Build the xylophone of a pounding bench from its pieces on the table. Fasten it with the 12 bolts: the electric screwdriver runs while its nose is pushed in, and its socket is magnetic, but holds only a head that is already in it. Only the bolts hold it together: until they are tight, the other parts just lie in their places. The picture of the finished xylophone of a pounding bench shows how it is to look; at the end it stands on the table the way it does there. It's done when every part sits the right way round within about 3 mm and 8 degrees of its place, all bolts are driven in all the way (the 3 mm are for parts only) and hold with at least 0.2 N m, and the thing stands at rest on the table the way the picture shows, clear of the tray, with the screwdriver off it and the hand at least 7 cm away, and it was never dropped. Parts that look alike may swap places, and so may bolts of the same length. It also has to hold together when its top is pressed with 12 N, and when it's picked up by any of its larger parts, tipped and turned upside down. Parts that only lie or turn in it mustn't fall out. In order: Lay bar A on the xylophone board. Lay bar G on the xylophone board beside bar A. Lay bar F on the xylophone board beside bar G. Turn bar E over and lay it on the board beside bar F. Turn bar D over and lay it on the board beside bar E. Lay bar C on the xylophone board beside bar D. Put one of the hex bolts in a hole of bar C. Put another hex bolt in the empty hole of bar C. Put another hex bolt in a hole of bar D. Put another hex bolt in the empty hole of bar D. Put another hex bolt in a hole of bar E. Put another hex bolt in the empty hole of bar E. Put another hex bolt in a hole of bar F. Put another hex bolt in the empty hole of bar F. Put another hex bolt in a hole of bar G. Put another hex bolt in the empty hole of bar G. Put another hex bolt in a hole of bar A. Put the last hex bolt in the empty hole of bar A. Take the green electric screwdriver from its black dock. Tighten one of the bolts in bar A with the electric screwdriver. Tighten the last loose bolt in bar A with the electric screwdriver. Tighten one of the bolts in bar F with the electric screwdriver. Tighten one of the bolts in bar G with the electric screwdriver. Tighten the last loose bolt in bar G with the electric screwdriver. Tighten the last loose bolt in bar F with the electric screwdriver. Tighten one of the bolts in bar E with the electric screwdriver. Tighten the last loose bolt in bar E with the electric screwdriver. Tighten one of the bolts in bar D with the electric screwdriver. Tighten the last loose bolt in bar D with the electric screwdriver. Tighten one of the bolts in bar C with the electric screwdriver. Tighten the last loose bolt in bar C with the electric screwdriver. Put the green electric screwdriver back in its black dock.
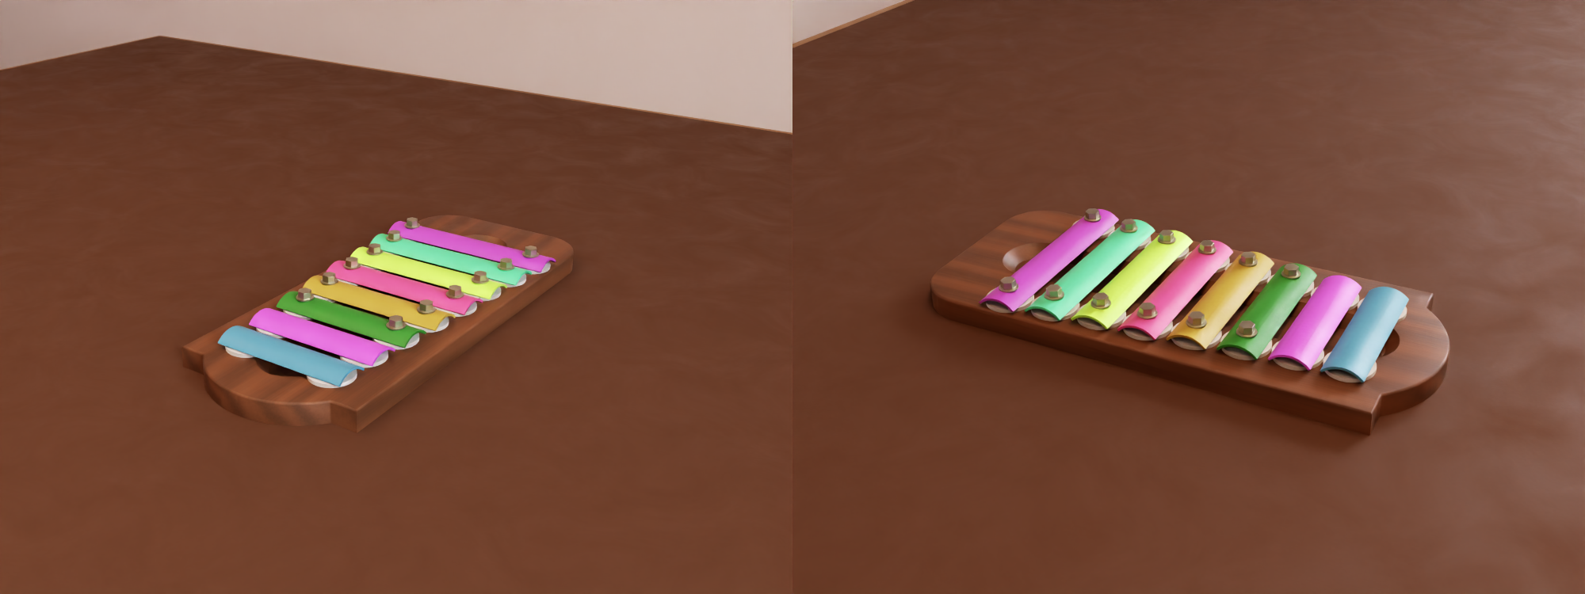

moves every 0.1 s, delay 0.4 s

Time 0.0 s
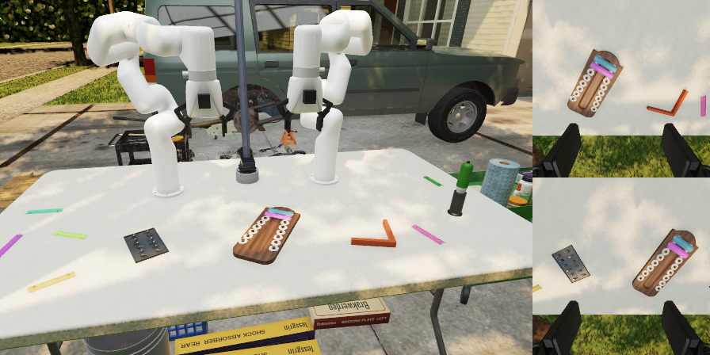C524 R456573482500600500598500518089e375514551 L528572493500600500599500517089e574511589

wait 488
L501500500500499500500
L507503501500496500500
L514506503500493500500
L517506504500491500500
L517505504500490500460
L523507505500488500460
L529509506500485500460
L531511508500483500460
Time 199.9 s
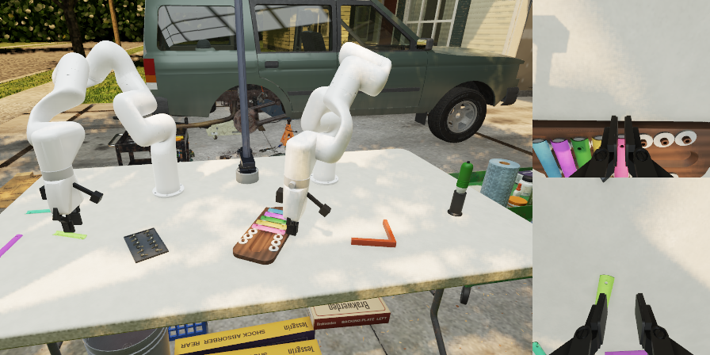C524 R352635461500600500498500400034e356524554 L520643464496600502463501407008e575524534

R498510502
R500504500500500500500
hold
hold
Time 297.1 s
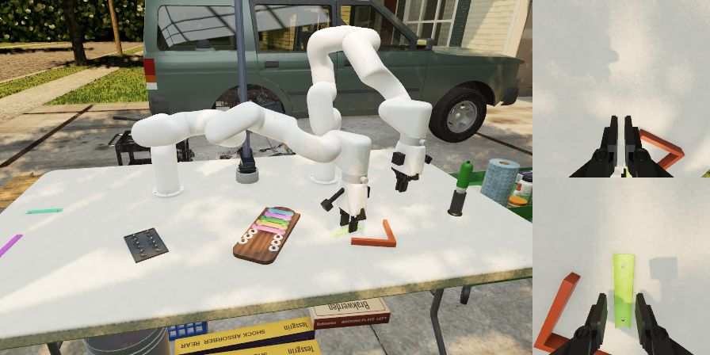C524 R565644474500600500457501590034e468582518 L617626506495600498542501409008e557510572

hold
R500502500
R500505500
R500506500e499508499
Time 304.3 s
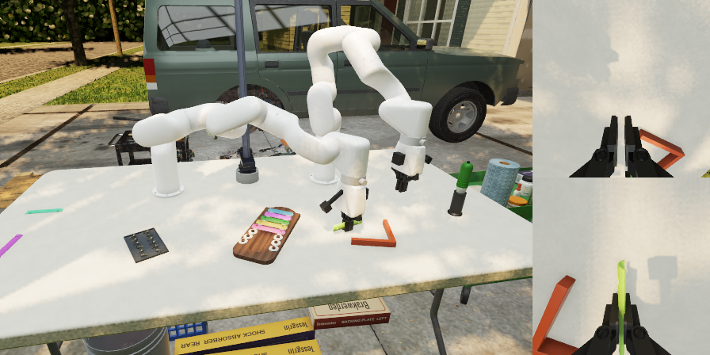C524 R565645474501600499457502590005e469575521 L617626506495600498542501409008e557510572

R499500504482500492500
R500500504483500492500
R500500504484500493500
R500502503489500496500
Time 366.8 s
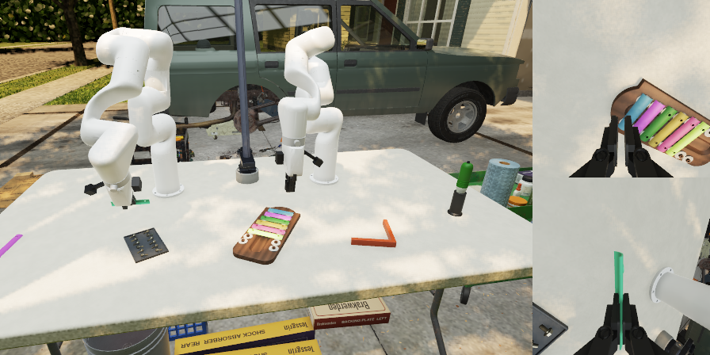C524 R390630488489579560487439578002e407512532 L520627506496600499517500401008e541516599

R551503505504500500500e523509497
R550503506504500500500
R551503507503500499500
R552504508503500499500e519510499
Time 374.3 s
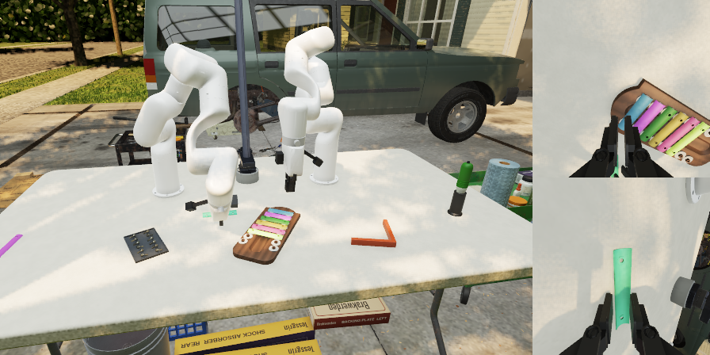C524 R459645495488572569488430571020e444528527 L520626506496600499517500401008e541516599

R501500494497500499500
R501500497491500498500
R501500499486500497500
R500499499483500497500
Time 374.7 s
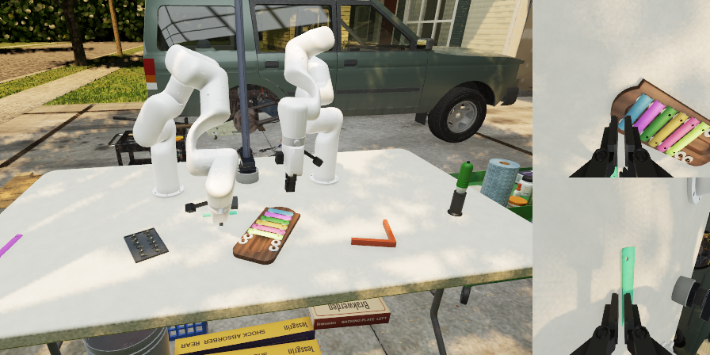C524 R460645493488572569488430571006e445529526 L520626506496600499517500401008e541516599

R499499500483500497500
R500499500483500497500
R499499500483500497500e464481514
R500500501483499497500
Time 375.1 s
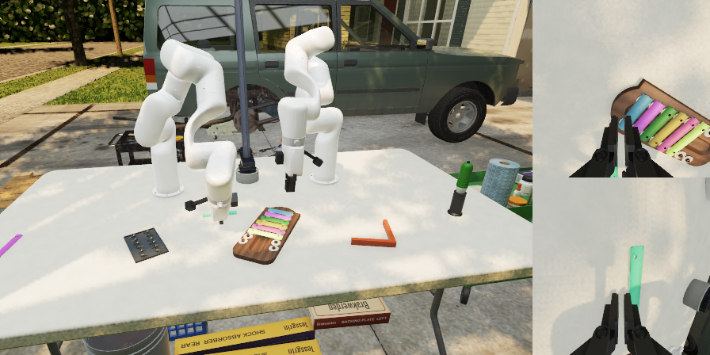C524 R460645491491581557486442580007e441524530 L520627506495600500517500401008e541516599

R500500501483500497500
R500500502483500498500
R499500502482500498538
R500501502483499497500
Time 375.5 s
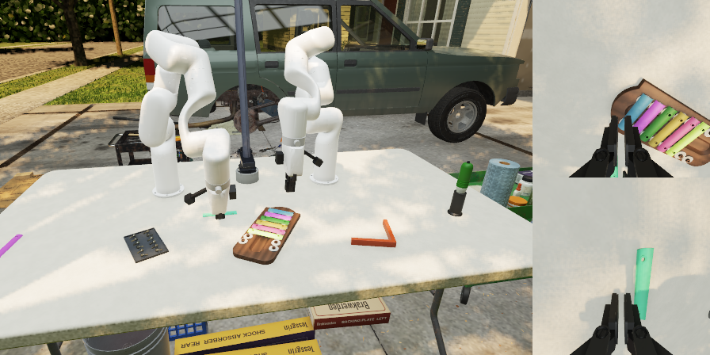C524 R460644491495593535484464592006e428516538 L520627506496600500517500401008e541516599

R500501502486500497500
R501500502492500498500
hold
hold
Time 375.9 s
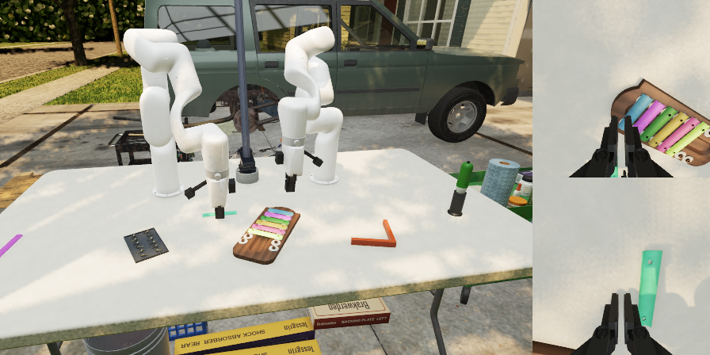C524 R459645492498599510483490598007e411511539 L520626506496600500517500401008e541516599

hold
hold
hold
hold
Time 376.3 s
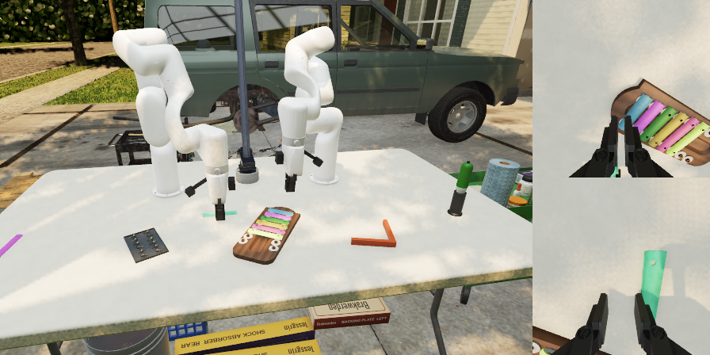C524 R460645492500600500483500598036e403510538 L520626506496600499517500401008e541516599

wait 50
R500500500500500500490
R500499503
R499499508
R497500514
R496502518
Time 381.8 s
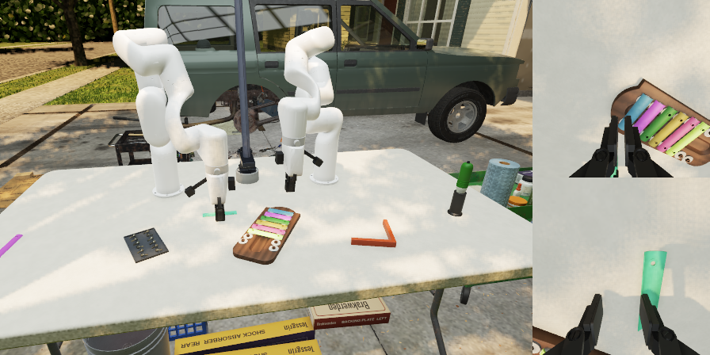C524 R460645492500600500483500598044e403510538 L520626506496600499517500401008e541516599

R496502518
R497502518
R499503512
R500505505
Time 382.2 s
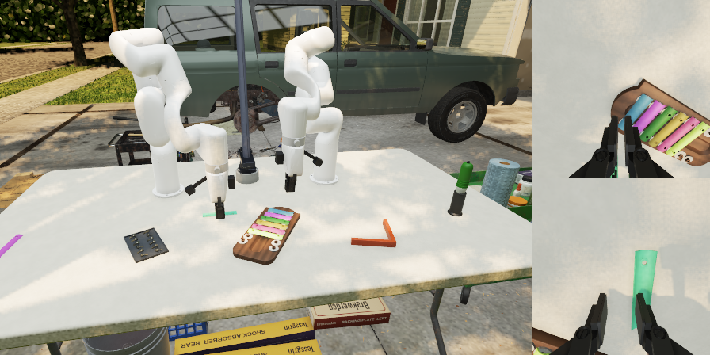C524 R459645496500600500483500598035e399510537 L520626506496600499517500401008e541516599

R500505501
R499504500
R499502500
R499502500
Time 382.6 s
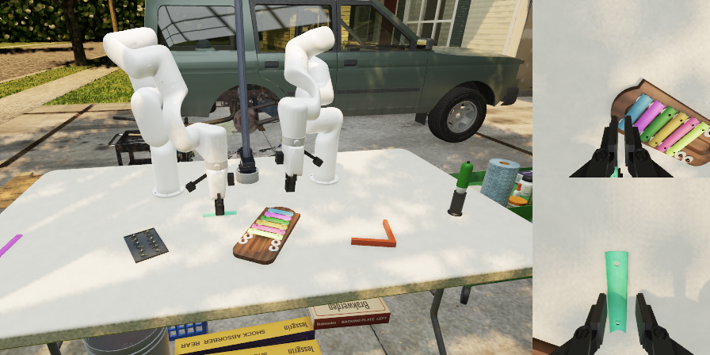C524 R458646502500600500483500598034e396510537 L520626506495600499517500401008e541516599

hold
hold
R500500500500500500466
hold
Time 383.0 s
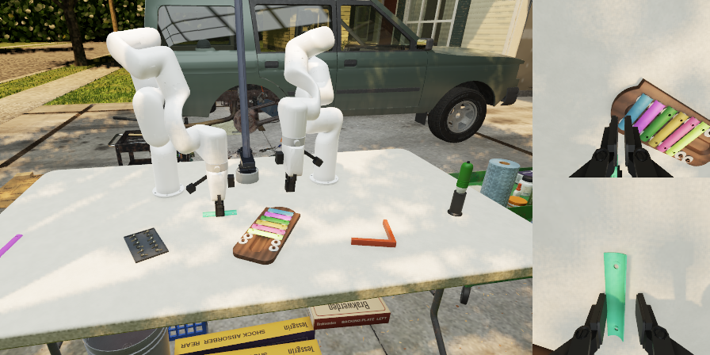C524 R458647503500600500483500598035e398510537 L520626506496600499517500401008e541516599

hold
hold
hold
hold
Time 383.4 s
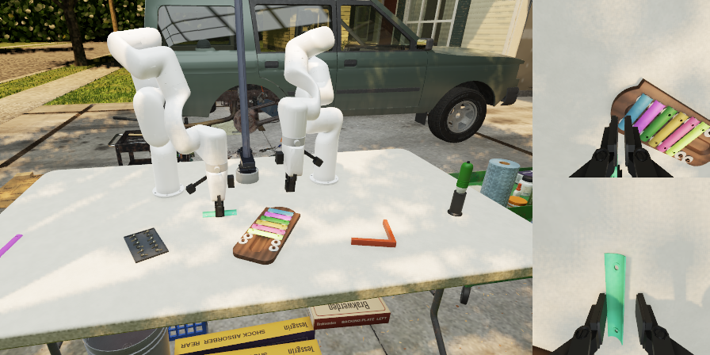C524 R458648503500600500483500598035e399510537 L520626506496600499517500401008e541516599

hold
hold
hold
R499502503501499500500
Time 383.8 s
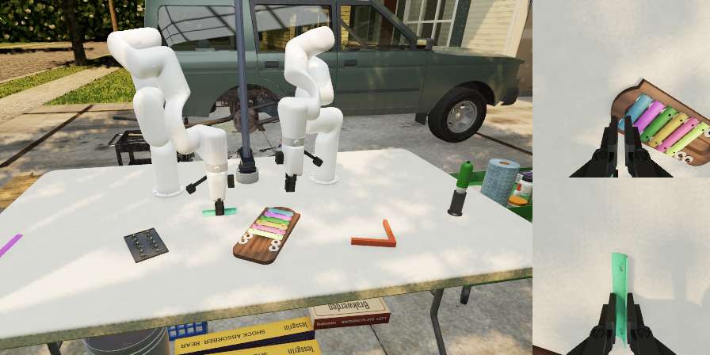C524 R458647502500600500483500598009e398510537 L520626506496600499517500401008e541516599

hold
hold
hold
hold
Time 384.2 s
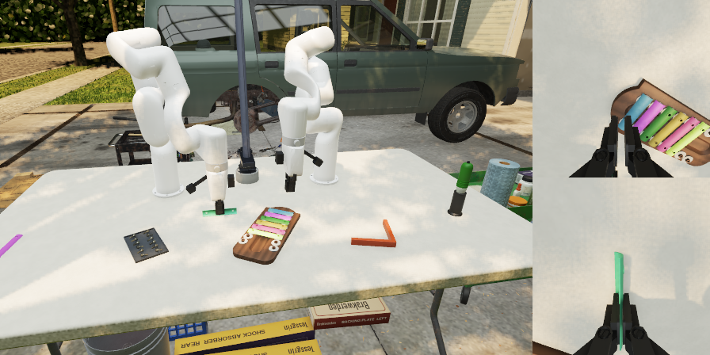C524 R458647502500600499483501599003e398510537 L520626506496600499517500401008e541516599

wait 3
R498499503
R498494503e489500502
R500491498503500501500
R502492496507500502500
R502494495512501502500
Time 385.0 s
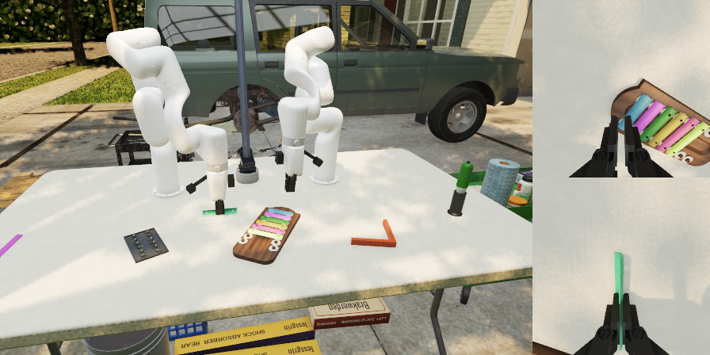C524 R458647502500600500482500598003e398510537 L520626506496600499517500401008e541516599

R501498495515500503500
R500499494517500504500
R501499494517500504500
R503498492516500502500
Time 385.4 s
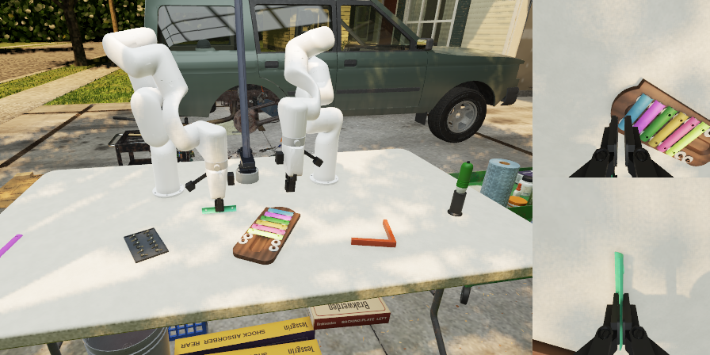C524 R458644502499600508482492598003e395510537 L520626506496600499517500401008e541516599

R504498493516500502500
R502499494514501502500
R501500497511501502500
R499500498506500501500
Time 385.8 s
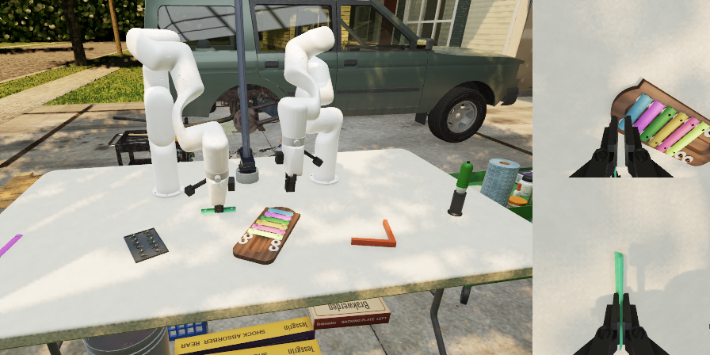C524 R458643499494595532483468593003e413511540 L520626506496600499517500401008e541516599

R499500499
hold
hold
hold
